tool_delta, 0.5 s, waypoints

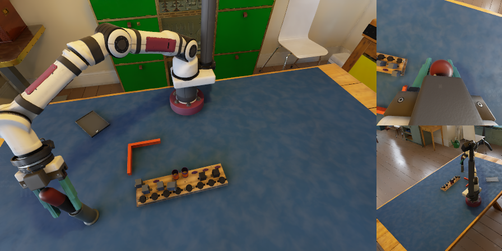R -327 471 124, 17 88 -45, -94 0 -35, 40. Camera 614, -2 77 64, 100 3 0

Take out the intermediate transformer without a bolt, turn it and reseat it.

R486500486500500500516
